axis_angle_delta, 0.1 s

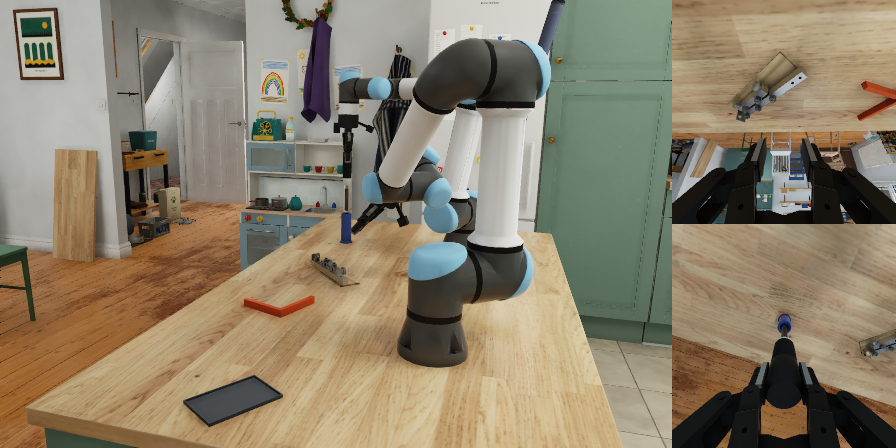R 497 -445 332, 2 0 -100, -35 94 -1, 33. L 323 36 179, 65 -2 -76, 3 100 0, 40. Camera -58 1540 522, 28 -94 -21, -96 -29 1

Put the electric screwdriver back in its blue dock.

right position: 0.1 -0.1 -1.0; rotation: 0.68 -0.73 -0.06 0.1; gripper: 2.3
left position: 0.0 0.0 0.0
